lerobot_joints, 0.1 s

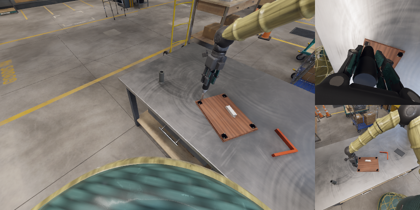R joints 136 19 26 100 -38 -53 4, 749 -161 192, -6 2 -100, 49 -87 -5, 35. Torso joints 580. Camera 126 14 664, 63 12 -77, 19 -98 0
{"j1.pos": 136.4, "j2.pos": 19.2, "j3.pos": 25.8, "j4.pos": 100.2, "j5.pos": -38.0, "j6.pos": -53.2, "j7.pos": 4.3, "grip.pos": 31, "t1.pos": 579.8}

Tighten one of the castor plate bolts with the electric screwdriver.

{"j1.pos": 136.2, "j2.pos": 19.3, "j3.pos": 25.7, "j4.pos": 100.1, "j5.pos": -38.0, "j6.pos": -53.1, "j7.pos": 4.2, "grip.pos": 0, "t1.pos": 579.6}
